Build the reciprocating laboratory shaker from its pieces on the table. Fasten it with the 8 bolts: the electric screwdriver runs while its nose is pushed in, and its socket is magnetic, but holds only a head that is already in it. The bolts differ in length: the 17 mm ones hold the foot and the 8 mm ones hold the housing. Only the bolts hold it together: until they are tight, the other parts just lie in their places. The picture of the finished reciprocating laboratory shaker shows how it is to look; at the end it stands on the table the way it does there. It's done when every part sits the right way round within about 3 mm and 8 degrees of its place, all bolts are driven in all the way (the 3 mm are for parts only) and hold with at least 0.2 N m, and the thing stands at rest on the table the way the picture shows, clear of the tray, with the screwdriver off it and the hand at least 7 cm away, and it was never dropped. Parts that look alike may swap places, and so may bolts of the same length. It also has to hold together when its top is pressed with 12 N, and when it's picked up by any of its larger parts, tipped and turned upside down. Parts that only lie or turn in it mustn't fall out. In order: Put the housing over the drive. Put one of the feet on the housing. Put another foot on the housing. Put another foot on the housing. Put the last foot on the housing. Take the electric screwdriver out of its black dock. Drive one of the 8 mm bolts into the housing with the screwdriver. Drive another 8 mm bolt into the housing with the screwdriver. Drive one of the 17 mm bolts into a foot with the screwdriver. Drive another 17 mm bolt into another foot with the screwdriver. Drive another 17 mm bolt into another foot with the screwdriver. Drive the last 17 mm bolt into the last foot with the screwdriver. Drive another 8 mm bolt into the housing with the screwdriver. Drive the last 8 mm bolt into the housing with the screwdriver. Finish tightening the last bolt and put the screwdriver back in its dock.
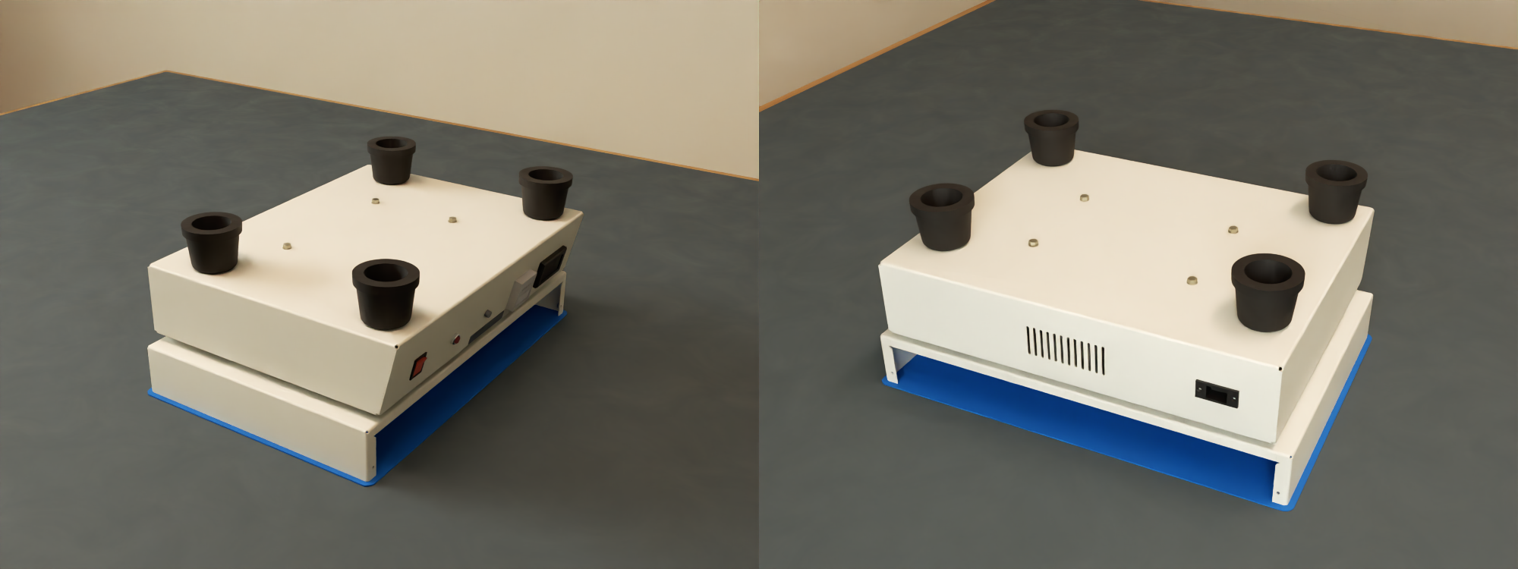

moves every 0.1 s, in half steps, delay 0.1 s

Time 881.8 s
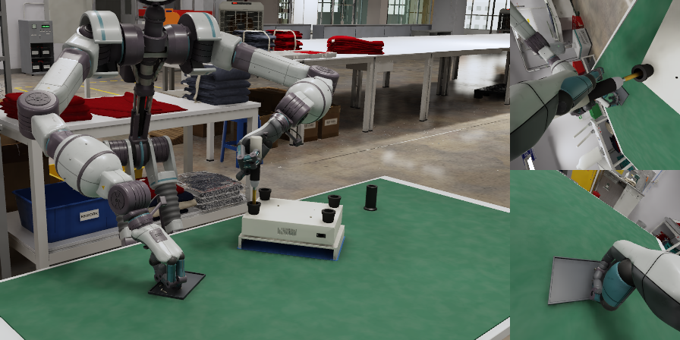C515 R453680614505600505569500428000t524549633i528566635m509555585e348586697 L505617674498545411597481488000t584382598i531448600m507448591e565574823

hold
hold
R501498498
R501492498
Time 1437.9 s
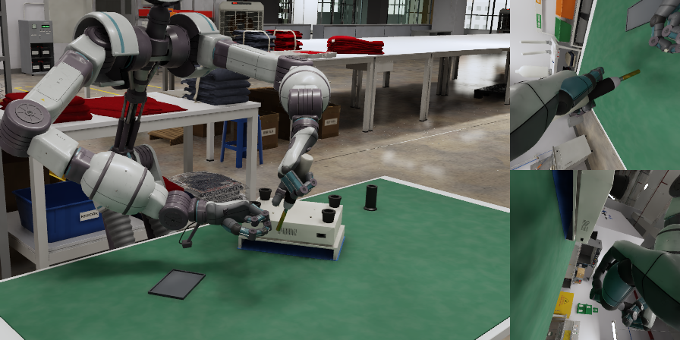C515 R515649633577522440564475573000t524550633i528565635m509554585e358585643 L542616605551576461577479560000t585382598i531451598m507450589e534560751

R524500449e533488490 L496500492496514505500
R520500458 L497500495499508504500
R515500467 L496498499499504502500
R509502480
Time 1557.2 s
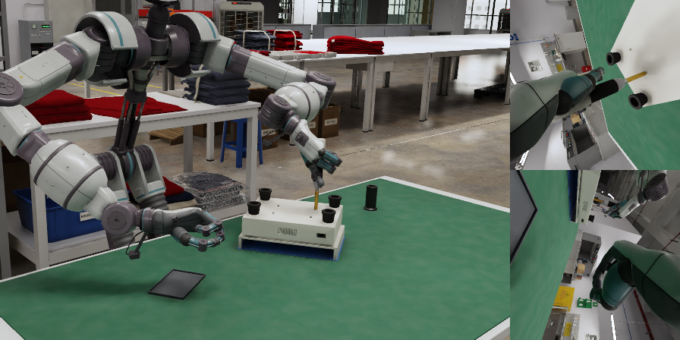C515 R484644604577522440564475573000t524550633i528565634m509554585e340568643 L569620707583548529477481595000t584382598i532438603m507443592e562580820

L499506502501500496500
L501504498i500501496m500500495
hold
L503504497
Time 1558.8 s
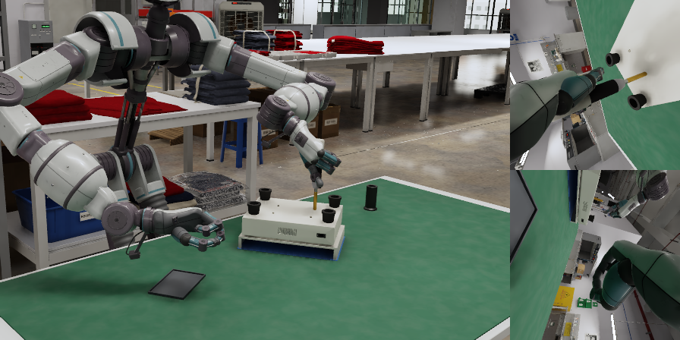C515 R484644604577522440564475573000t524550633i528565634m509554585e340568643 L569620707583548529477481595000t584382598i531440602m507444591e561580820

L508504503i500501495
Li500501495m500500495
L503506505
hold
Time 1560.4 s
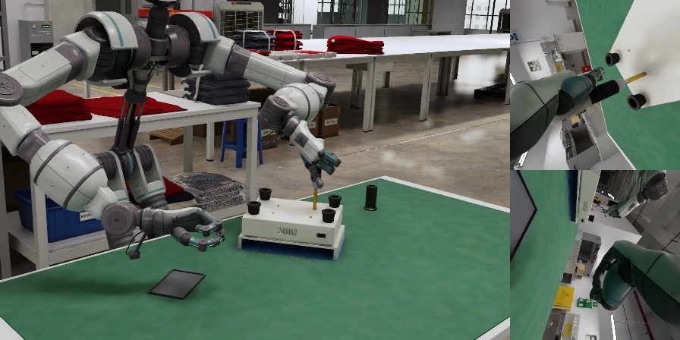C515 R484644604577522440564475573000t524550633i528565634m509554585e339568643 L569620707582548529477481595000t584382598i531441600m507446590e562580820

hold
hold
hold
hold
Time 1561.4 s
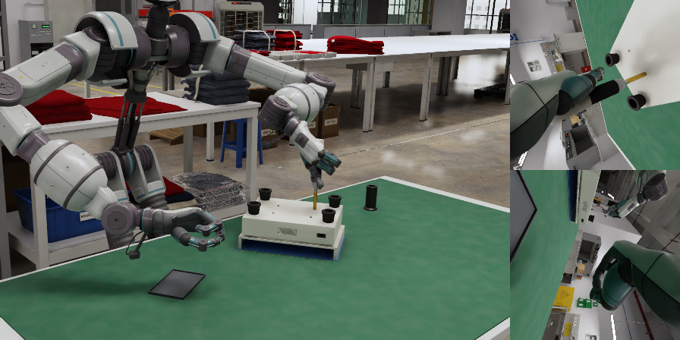C515 R484644604577522440564475573000t524550633i528565634m509554585e339568643 L569621707582549529477481596000t584382598i531441600m507446590e561581820

hold
hold
L503506503
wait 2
L504508501
hold
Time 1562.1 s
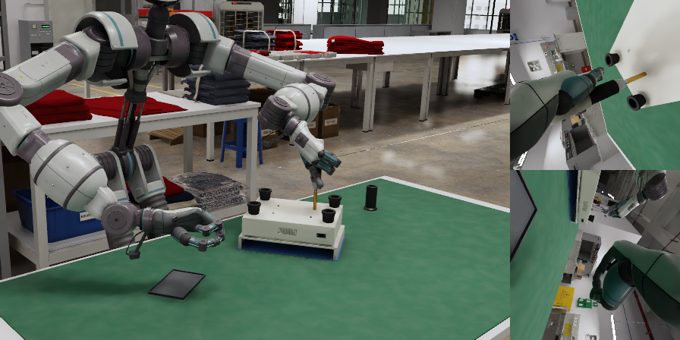C515 R484644604577522440564475573000t524550633i528565634m509554585e339568643 L569621707582549529477481596000t584382598i531441600m507446590e561581820

hold
hold
hold
hold
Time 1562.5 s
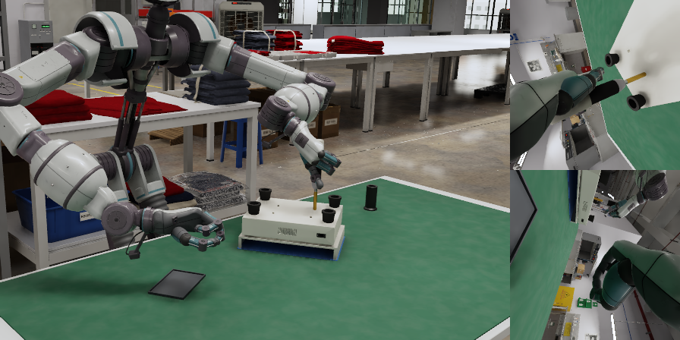C515 R484644604577522440564475573000t524550633i528565634m509554585e340568643 L569621707582549529477481596000t584382598i531441600m507446590e561581820

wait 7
L504504501
L502500501
L502498501501500496500e504492495
L502498501
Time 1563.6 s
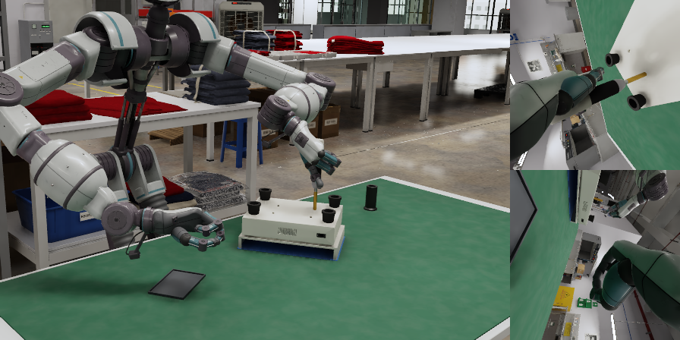C515 R484644604577522440564475573000t524550633i528565634m509554585e339568643 L568620707582549529477481596000t584382598i531441600m507446590e562580820

L504498501501500498500
hold
Lm500499494
hold
hold
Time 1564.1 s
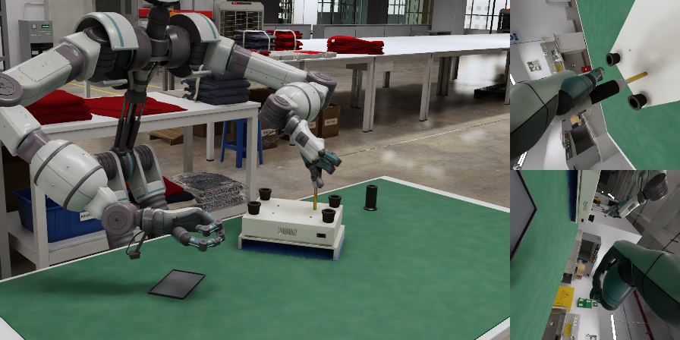C515 R484644603577522440564475573000t524550633i528565634m509554585e339568643 L569620707582549529477481595000t585383598i531441600m507446590e562580820

hold
hold
hold
hold
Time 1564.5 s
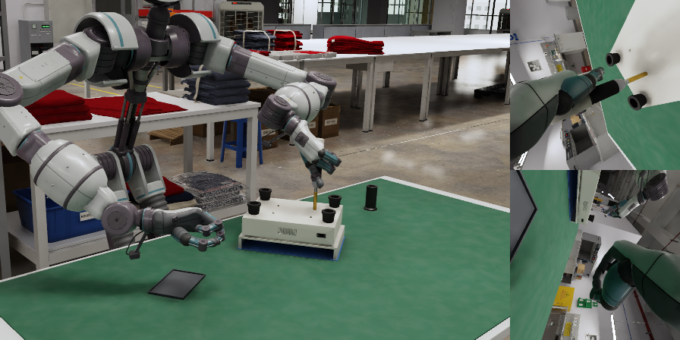C515 R484644604577522440564475573000t524550633i528565634m509554585e339568643 L569620707582549529477481596000t585383598i531441600m507446590e562579820

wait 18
L500502500503500499500
L501504498505500497500
L501506496
L504510495505500497500
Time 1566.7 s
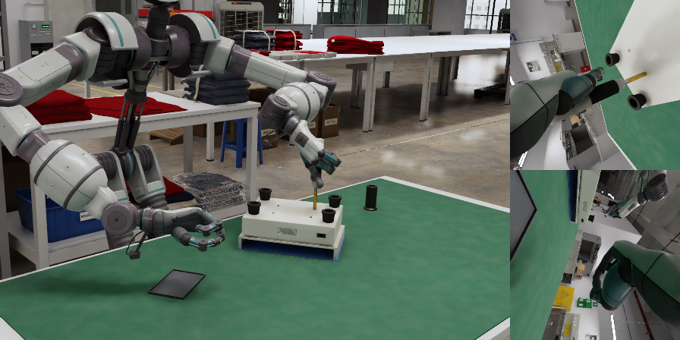C515 R484644604577522440564475573000t524550633i528565634m509554585e339568643 L568620706582548530477479595000t584382598i531441600m507446590e562579819

L503508497503500497500
L503506499
L502506501
Li501501495
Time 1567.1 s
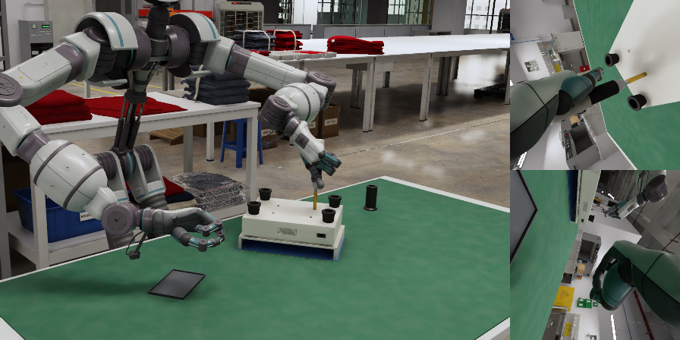C515 R484644604577522440564475573000t524550633i528565634m509554585e339568643 L569621706582548531477479595000t584382598i531442600m507447590e562580818

hold
L502506501
hold
L502508501
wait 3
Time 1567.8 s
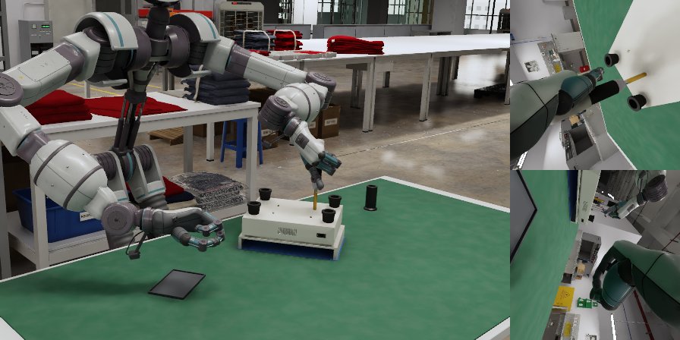C515 R484644604577522440564475573000t524550633i528565634m509554585e339568643 L569621706582548531477479595000t584382598i532442600m507447590e562580818

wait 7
L502502501
L502498501
L500496500501500498500
L500498500
hold
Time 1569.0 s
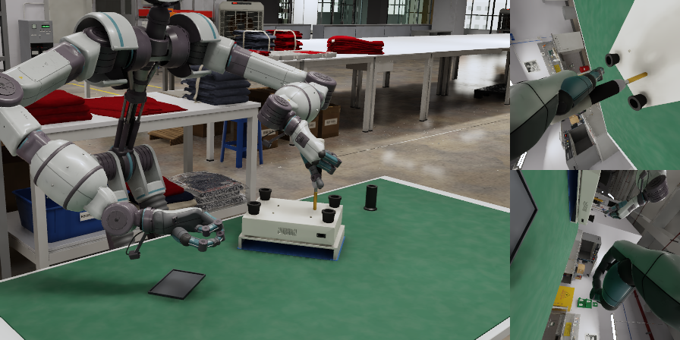C515 R484644604577522440564475573000t524550633i528565634m509554585e339568643 L569620706582548531477479595000t585383598i532442600m507447590e562580818

hold
hold
hold
hold
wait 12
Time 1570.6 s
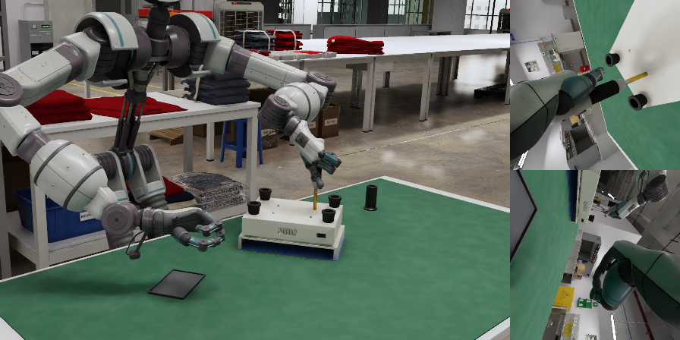C515 R484644604577522440564475573000t524550633i528565634m509554585e339568643 L569620706582548531477479595000t585383598i532442600m507446590e562580818

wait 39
L500498500
L502494501
L502486501500500500500
L502478501
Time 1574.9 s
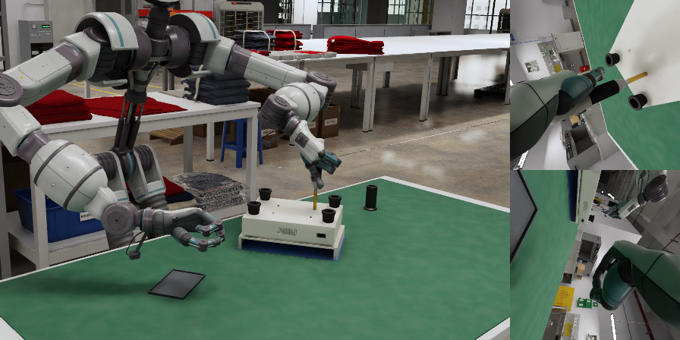C515 R484645603577522440564475573000t524550633i528565634m509554585e339568643 L569620706582548531477478595000t585383598i532442600m507446590e562579818

L500468500499500502500
L497470501
L498468499
L499470497
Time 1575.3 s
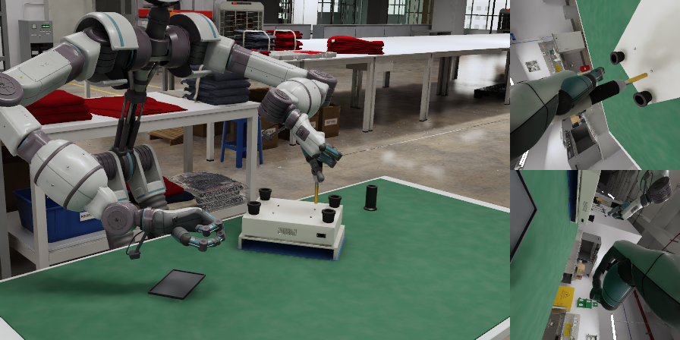C515 R484644604577522440564475573000t524550633i528565634m509554585e339568643 L569613706582548531477479595000t585383598i532442600m507446590e563577818

L499476497e504484495
L498484499
hold
hold
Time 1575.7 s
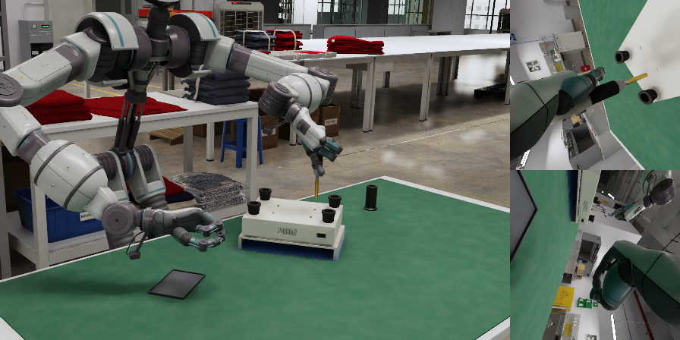C515 R484644604577522440564475573000t524550633i528565634m509554585e339568643 L569610706582548531477479595000t585383598i532442600m507446590e563575817

hold
hold
L498498499
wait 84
R504500506500496500500
R512498515500492500500
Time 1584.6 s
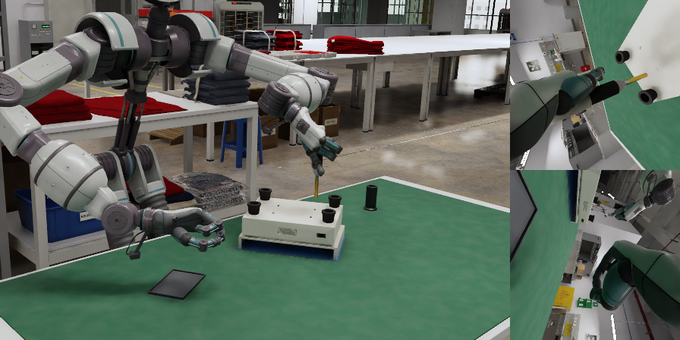C515 R485644604578522441563475574000t524550633i528565634m509554585e340568643 L569610706582548531477479595000t585383598i532442600m507446590e563575817

R526498530500486500500
R540498545500480500500
R554496558500474500500
R564492566500468500500e559492482
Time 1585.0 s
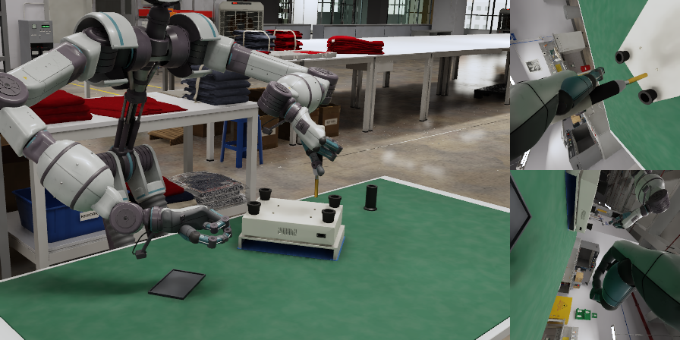C515 R492644613584522451553475581000t524550633i528565634m509554585e345568641 L569610706582548531477479595000t585383598i532442600m507446590e563575817

R569492572500466500500
R571488571500464500500
R571492572501464503500
R569486570499464502500e591476480
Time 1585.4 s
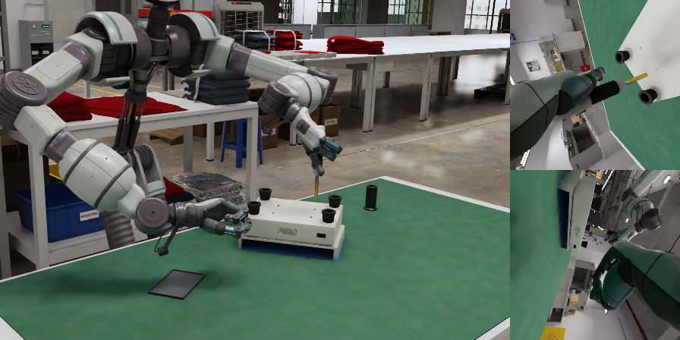C515 R507642628594522473532475591000t524550633i528565634m509554585e360566637 L569610706582548531477478595000t585383598i532442600m507446590e563575817

R569488570500464500500e599470483
R569490570500464500500
R566494567502468501500e601480494
R558492560500472500500e596476497
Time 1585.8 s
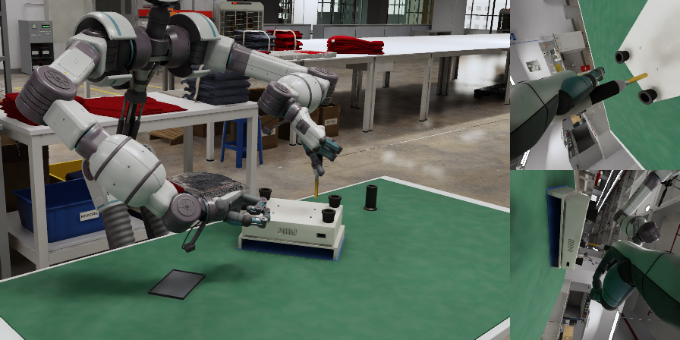C515 R521640644598522496509475596000t524550633i528565634m509554585e380562635 L569610706582548531477478595000t585383598i532442600m507446590e563575817

R544494544500478500500
R530500531499484502500
R516498516
hold
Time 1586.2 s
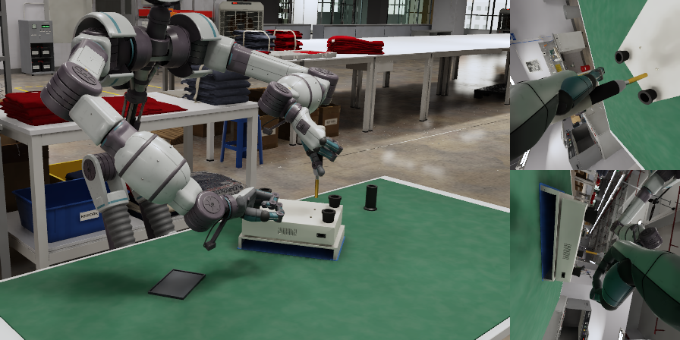C515 R528639651597522508498475597000t524550633i528565634m509554585e391559635 L569610706582548531477479595000t585383598i532442600m507446590e563575817

R499500502500500500500
hold
hold
hold
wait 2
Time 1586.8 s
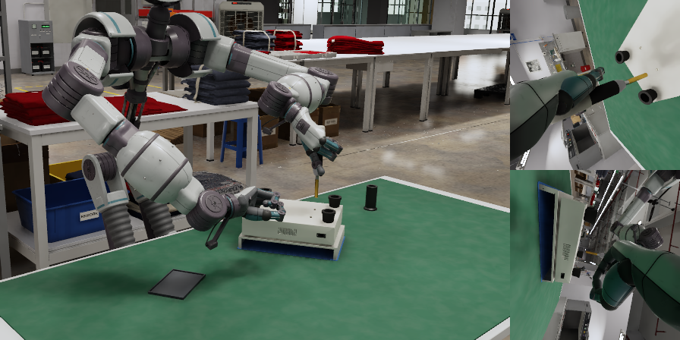C515 R528639652597522508498475597000t524550633i528565634m509554585e391559635 L569610706582548531477479595000t585383598i532442600m507446590e563575817

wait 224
L499498502
R503496499501502496500 L505498510499498502500
R507490498501504492500 L513498519499496502500
R513482498503508486500 L525498538499494502500
R522472499503512478500 L536498555500492500500
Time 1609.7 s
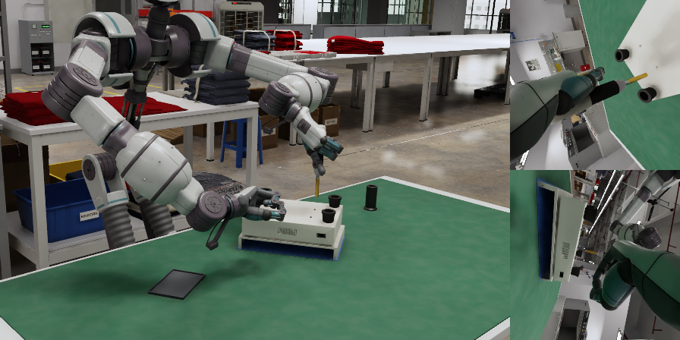C515 R529637651598517505499474597000t524550633i528565634m509554585e390561635 L571610710581548533475479594000t585383598i532442600m507446590e563575821

R528464499503516472500 L548498571500488500500e508488564
R532456500505520468500 L553498581499486502500
R534452499506522464500 L557498589501484503500
R532456498506522464500 L555500593501484503500e502486583
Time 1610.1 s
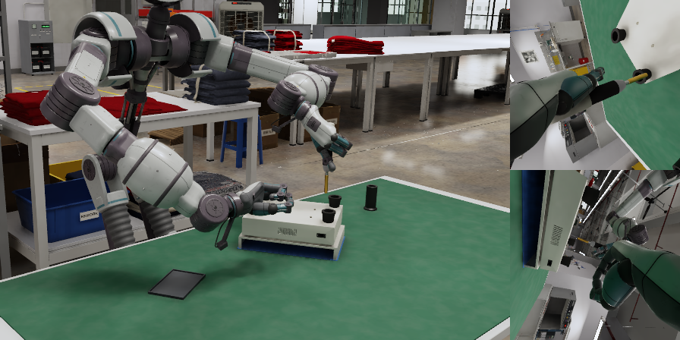C515 R535629650600499495505471596000t524550633i528565634m509554585e389570637 L580610723579548539468479592000t585383598i532442600m507446590e565573836

R535456497504522463500 L556500591499484502500
R535454497504522463500 L557498587500486500500
R537456498505524466500 L557502587502486501500e493484576
R537454498506526468500 L557500587499484502500
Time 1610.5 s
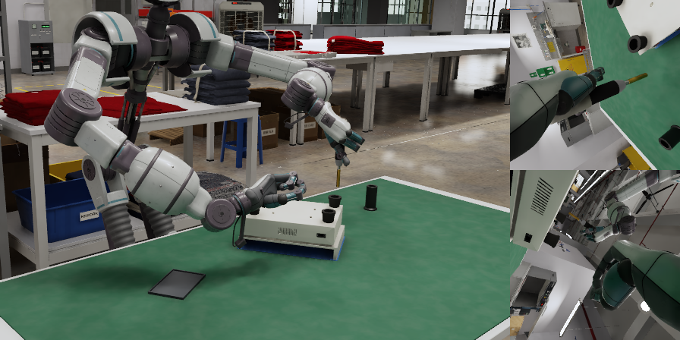C515 R543618649594474478512465593000t524550633i528565634m509554585e391580640 L593610745574547548457478588000t585383598i532442600m507446590e564570852

R538448500507530473500 L556496584499484502500
R535448501508534475500 L554498584499484502500e490482568
R537446502510536478500 L554498584500486500500
R540448501510536482500 L555498586500486500500
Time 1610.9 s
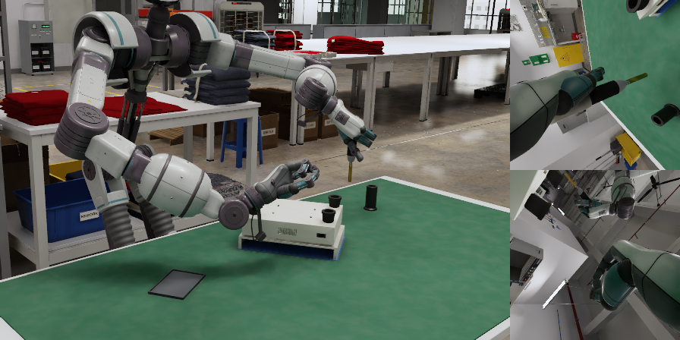C515 R549608648583461459523458588000t524550633i528565634m509554585e395590644 L602610760569548555449478583000t585383598i532442600m507446590e561566866

R542446501510536482500 L557500587499486502500e482480566
R541446503510538482500 L560502586499486502500
R541448503510538484500 L557510582497486501500
R541448503511538487500 L553522581499484502500
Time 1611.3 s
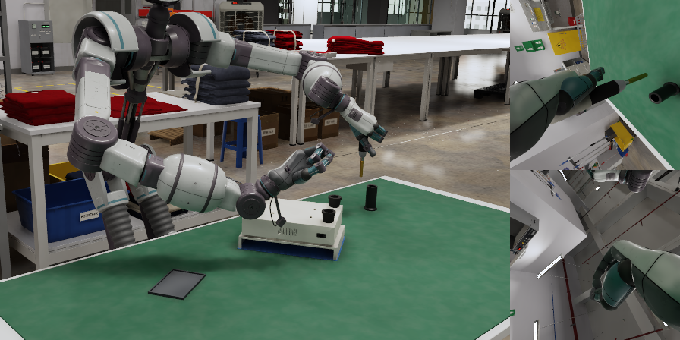C515 R558596646562456435541448575000t524550633i528565634m509554585e402599650 L615611780562548562440478577000t585383598i532442600m507446590e557563879

R542444501512536489500 L545528572500486500500e485490539
R544442502515536494500e561528533 L541530560500490500500
R542440500516538501500 L530522544497492501500
R542440500517538506500 L519516530
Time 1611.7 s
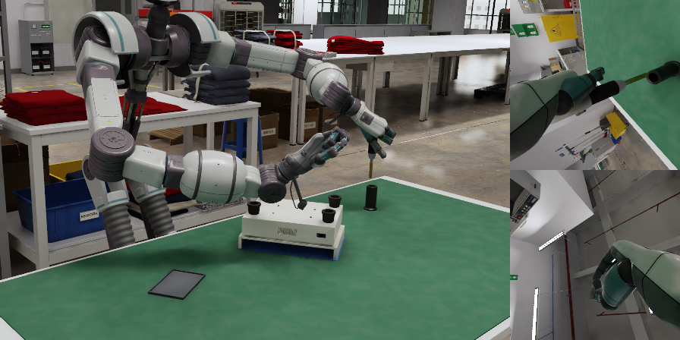C515 R565585645541461418556440557000t524550633i528565634m509554585e414605657 L624617794556548567433478571000t585383598i532442600m507446590e555562885

R542438500516536508500 L508504515
R542440500518536508500 L500500506500500500500
R544448508520534511500e585502543
R543456517519534513500 L499500497
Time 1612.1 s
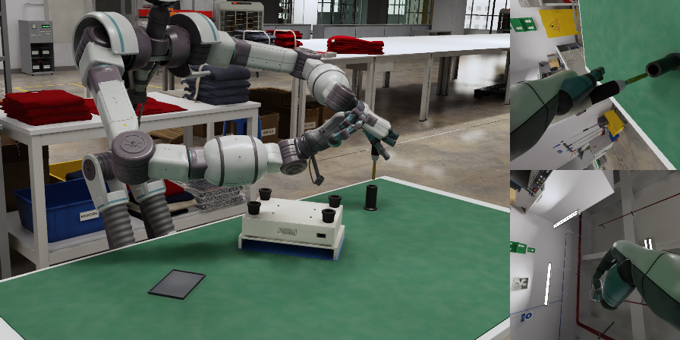C515 R572575644523472407569438536000t524550633i528565634m509554585e429608665 L624618796556547568433478571000t585383598i532442600m507446590e554562886

R541466529520530517500
R538476543520526522500
R535484552521522526500e574490550
R534490556521518530500
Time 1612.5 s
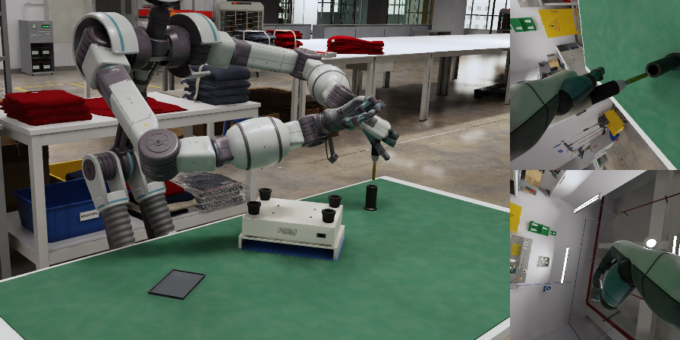C515 R579570650507486401582445514000t524550633i528565634m509554585e445607676 L625618796556547568433478571000t585383598i532442600m507446590e554562886

R534492556523514531500
R534496556523514531500
R534494556523514531500
R534494556523514533500e572464556
